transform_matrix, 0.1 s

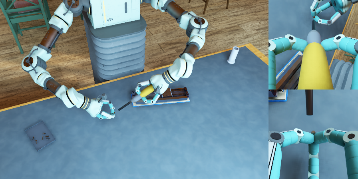R 521 -177 40, 20 74 -64, 75 -54 -39, 0, tips 0 -7 133, 7 4 133, -6 5 133. L 550 -41 160, -19 -73 -66, -16 -64 75, 24, tips 0 23 132, 17 -8 132, -16 -9 132. Base. Camera 1218 -331 986, -63 24 -73, 36 93 0
right matrix: 0.630 0.750 0.200 0.521 0.403 -0.536 0.741 -0.177 0.664 -0.386 -0.641 0.040; gripper: 0.000; thumb: 0.000 -0.007 0.133; index: 0.007 0.004 0.133; middle: -0.006 0.005 0.133
left matrix: 0.969 -0.164 -0.186 0.550 -0.248 -0.639 -0.728 -0.041 0.001 0.752 -0.659 0.160; gripper: 0.024; thumb: 0.000 0.023 0.132; index: 0.017 -0.008 0.132; middle: -0.016 -0.009 0.132
base: 0.000 0.000 0.000

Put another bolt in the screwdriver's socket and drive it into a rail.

right matrix: 0.628 0.752 0.201 0.522 0.404 -0.535 0.742 -0.176 0.665 -0.385 -0.640 0.039; thumb: 0.000 -0.002 0.129; index: 0.001 0.001 0.128; middle: 0.000 0.000 0.129
left matrix: 0.969 -0.164 -0.184 0.549 -0.247 -0.639 -0.728 -0.044 0.002 0.751 -0.660 0.157; gripper: 0.009; thumb: 0.001 0.008 0.121; index: -0.003 0.006 0.114; middle: 0.000 0.000 0.120
